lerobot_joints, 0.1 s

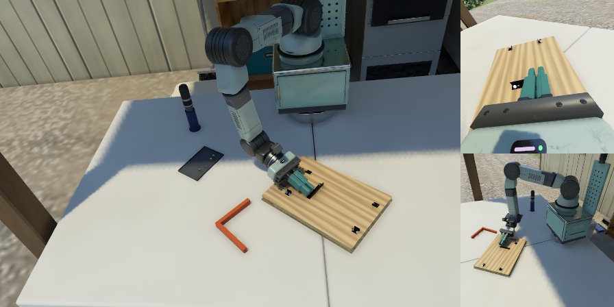R joints 33 73 7 113 105 66 -8, 466 -34 810, 63 70 -33, 74 -67 0, 6. Camera 1205 -51 1654, -72 -19 -67, -10 98 -16
{"j1.pos": 32.8, "j2.pos": 73.4, "j3.pos": 6.8, "j4.pos": 113.2, "j5.pos": 104.6, "j6.pos": 65.6, "j7.pos": -8.3, "grip.pos": 6}

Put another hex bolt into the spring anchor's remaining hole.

{"j1.pos": 32.7, "j2.pos": 73.8, "j3.pos": 6.8, "j4.pos": 113.0, "j5.pos": 104.8, "j6.pos": 65.6, "j7.pos": -8.6, "grip.pos": 4}
